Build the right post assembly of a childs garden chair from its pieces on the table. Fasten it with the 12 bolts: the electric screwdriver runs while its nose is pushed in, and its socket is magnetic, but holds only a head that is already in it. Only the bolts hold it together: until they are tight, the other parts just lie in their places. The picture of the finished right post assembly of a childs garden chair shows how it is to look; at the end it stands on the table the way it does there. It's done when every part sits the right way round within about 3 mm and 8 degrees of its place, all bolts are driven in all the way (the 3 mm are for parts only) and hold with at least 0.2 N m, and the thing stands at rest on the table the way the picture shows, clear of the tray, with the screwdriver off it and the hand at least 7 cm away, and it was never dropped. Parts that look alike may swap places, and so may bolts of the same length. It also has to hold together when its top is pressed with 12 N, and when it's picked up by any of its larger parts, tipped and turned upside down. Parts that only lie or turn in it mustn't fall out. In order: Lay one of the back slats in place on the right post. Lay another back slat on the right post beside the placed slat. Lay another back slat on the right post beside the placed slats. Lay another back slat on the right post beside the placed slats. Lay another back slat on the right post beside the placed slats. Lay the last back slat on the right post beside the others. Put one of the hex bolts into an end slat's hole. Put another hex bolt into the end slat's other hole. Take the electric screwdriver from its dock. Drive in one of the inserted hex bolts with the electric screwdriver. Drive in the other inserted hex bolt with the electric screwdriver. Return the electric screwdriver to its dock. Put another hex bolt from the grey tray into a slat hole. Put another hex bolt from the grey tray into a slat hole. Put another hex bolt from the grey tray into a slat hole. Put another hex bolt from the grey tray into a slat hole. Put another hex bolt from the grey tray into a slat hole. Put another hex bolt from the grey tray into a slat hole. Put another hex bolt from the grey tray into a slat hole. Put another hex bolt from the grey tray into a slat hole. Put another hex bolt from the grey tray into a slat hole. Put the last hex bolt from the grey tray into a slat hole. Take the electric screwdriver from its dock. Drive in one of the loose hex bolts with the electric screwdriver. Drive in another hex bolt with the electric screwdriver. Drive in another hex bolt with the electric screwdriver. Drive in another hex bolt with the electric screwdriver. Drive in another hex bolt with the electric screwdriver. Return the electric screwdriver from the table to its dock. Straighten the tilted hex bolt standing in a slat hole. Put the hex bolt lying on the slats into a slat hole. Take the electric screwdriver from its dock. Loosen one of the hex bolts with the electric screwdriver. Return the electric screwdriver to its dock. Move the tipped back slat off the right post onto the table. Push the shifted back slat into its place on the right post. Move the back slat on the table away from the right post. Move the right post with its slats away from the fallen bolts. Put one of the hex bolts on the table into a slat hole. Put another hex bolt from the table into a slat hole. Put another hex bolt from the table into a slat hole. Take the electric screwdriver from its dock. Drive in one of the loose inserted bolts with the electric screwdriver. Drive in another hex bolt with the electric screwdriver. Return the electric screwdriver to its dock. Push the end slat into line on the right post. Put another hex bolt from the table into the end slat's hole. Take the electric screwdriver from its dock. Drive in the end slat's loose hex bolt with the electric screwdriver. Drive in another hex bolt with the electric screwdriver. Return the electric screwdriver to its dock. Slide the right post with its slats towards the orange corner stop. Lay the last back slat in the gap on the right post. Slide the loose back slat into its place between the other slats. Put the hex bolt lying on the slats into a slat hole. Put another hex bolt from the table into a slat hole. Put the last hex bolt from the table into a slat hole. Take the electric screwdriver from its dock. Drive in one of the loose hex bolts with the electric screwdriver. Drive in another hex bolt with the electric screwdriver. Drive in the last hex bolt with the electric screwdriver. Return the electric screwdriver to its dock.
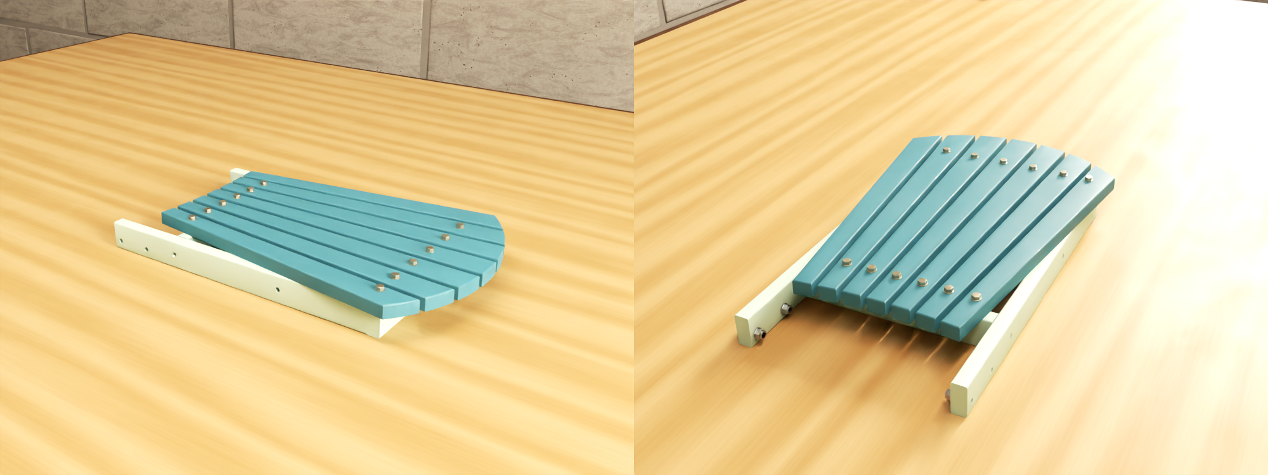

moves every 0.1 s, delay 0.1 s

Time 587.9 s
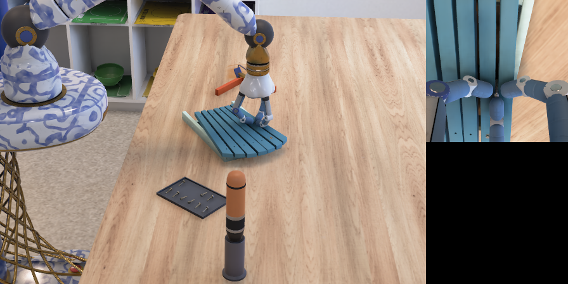C529 R529719670499600500600501504012t500486633i512507632m488507633e463609669

hold
hold
hold
hold
hold
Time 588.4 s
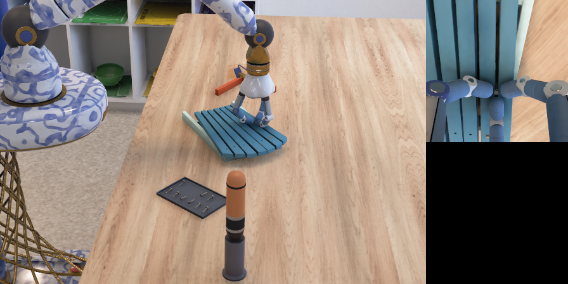C529 R529719670499600500600501504012t500486633i512507632m488507633e463609669

hold
Rt500501500
hold
hold
hold
Rt500499500
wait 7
Ri501501501
hold
hold
hold
R500499499
R500499498500498500500
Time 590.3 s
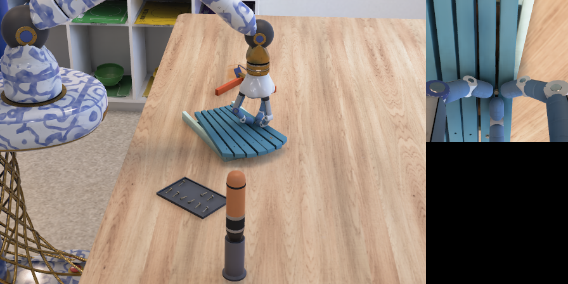C529 R529719670499600500600501504012t500486633i512507633m488507633e463608669

R500499498500487500500
R500500499500474500500
R501500499500468500500i500500499
R501500500500472500500
R500500500500499500500
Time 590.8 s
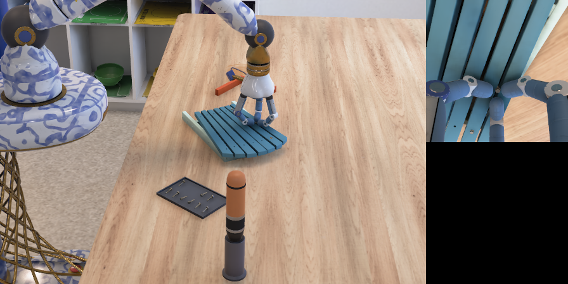C529 R530718670499600500592501539013t500486632i513508633m488507633e463608666

R500499500500528500500
R500500501500543500500
R500500500500547500500
R500500500500547500500
R499500500500540500500
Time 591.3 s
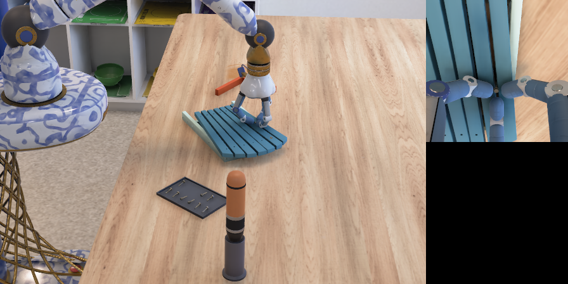C529 R530718670499600500597501476013t500486632i513508632m488507633e463609670

R500500500500507500500
R500500500500474500500
R500499499500466500500
R500499499500475500500
R500500500500487500500
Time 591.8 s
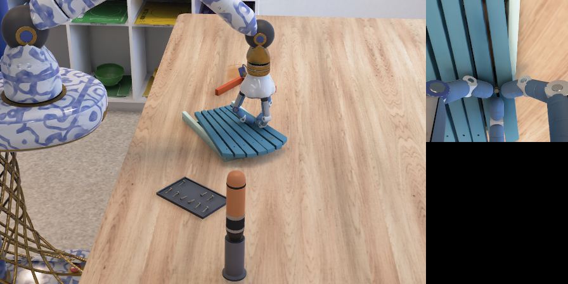C529 R530718670499600500600501498013t500486632i513508632m488507633e463609668

R500500500500495500500
hold
hold
Rt500503500i498499500m503499500
Rt500505500i496498500m504498500
Rm504498500
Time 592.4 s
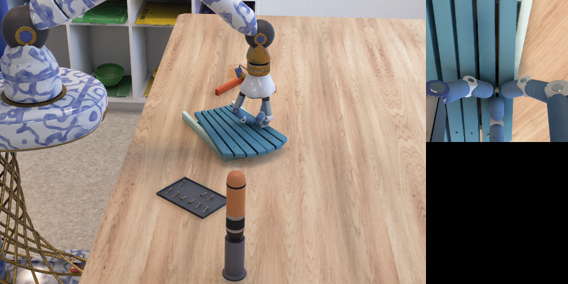C529 R530719670499600500600501502012t500486632i512507632m488507633e463609668

Rt500505500i496497500m504497500
Rt500505500i496497500m504497500
Rt500502500i496497500m505498500
Rt500500499i499499499m502499498
Rt500502497i496498496m504498495
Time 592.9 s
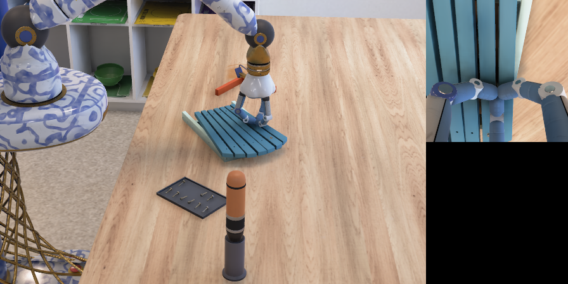C529 R529718670499600500600501502000t500492633i508504633m493504634e463608668

Rt500504497m505497495
Ri495497496m506497496
Rt500505497i494496495m506496495
R500497500i493496495m507496495
R500495500
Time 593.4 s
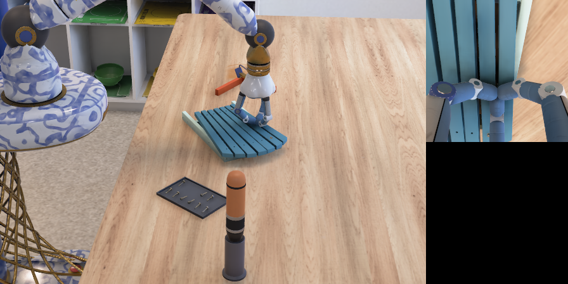C529 R530718670499600500600501502000t500492632i508504632m493504633e463608668

R500491500t500505497
R500489500
R500488500
R499488499m507495494
R500488495
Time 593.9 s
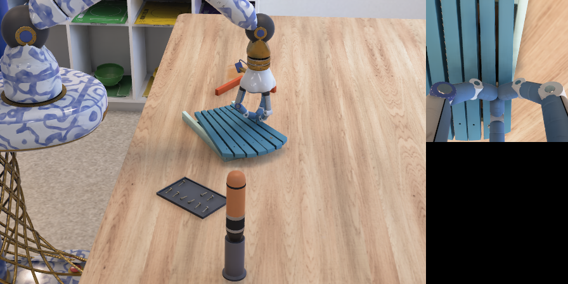C529 R530714670499600500600501502000t500492632i508504632m493504633e462605668

R500489489
R501494480500501500500
R502498472500502500500i493495495
R503500468500503500500
R503500468
